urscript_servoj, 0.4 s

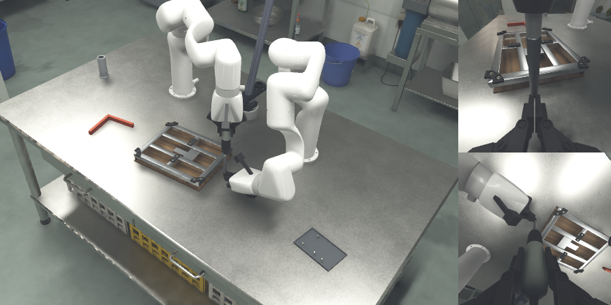R joints 45 35 20 65 -11 82 27, 401 204 1020, 0 1 -100, 59 -81 -1, 31. L joints 15 27 -32 137 70 86 -166, 403 230 813, -8 -91 -41, -100 9 0, 2. Camera 1370 960 1989, -60 -46 -66, -63 78 3
servoj([0.7859, 0.6132, 0.3440, 1.1308, -0.1896, 1.4240, 0.4677]) # right
rq_move(167) # right
servoj([0.2569, 0.4710, -0.5500, 2.3874, 1.2204, 1.4923, -2.8932]) # left
rq_move(250) # left

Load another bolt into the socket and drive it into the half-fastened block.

servoj([0.8274, 0.6034, 0.2773, 1.1362, -0.1515, 1.4160, 0.8494]) # right
rq_move(255) # right
rq_move(254) # left
